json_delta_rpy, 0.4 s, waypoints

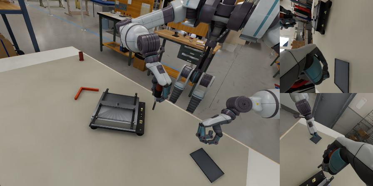R 570 -37 252, -2 0 -100, 29 96 -1, 22, tips 22 35 153, 34 76 154, 9 79 154. L 519 277 96, 55 38 -74, -48 87 9, 0, tips 24 -50 133, 28 -65 135, 9 -55 81. Base. Camera 1074 167 652, -68 -42 -60, -61 78 15

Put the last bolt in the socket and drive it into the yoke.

{"right": {"position": {"x": -13.8, "y": 90.7, "z": 33.1}, "rotation": {"roll": 0.4, "pitch": -0.1, "yaw": 11.2}, "grip": 0.06, "thumb": {"thumb_x": 1.3, "thumb_y": 25.0, "thumb_z": -8.0}, "index": {"index_x": -2.0, "index_y": -9.7, "index_z": -3.0}, "middle": {"middle_x": -0.1, "middle_y": -13.4, "middle_z": -6.0}}, "left": {"position": {"x": 4.2, "y": -4.1, "z": 21.7}, "rotation": {"roll": 4.3, "pitch": -13.3, "yaw": 9.9}, "thumb": {"thumb_x": 0.0, "thumb_y": -3.0, "thumb_z": -1.0}, "index": {"index_x": 0.8, "index_y": 1.8, "index_z": -1.8}, "middle": {"middle_x": 0.0, "middle_y": -0.1, "middle_z": 0.0}}, "base": {"forward": 0.1, "left": -0.1, "turn_left": 0.0}}
